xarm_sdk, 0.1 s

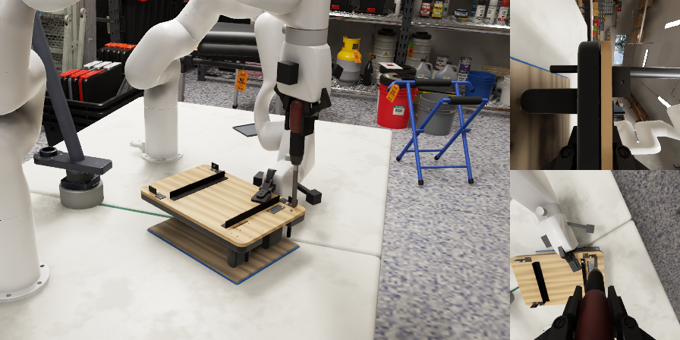R 517 -38 288, 1 3 -100, 86 -51 -1, 34. L 448 -20 84, -14 -99 -2, 0 -2 100, 24. Camera 670 -1010 610, -22 89 -40, 96 26 5
right.set_servo_cartesian([517.0, -37.9, 287.7, -179.6, -1.5, 59.2])
right.set_gripper_position(322)
left.set_servo_cartesian([448.2, -19.5, 84.0, 91.0, 0.0, -8.0])
left.set_gripper_position(227)

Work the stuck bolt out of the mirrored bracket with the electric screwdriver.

right.set_servo_cartesian([521.5, -42.3, 286.7, -178.1, -1.6, 68.1])
right.set_gripper_position(0)
left.set_servo_cartesian([444.3, -22.1, 76.7, 93.1, -0.2, -7.6])
left.set_gripper_position(3)
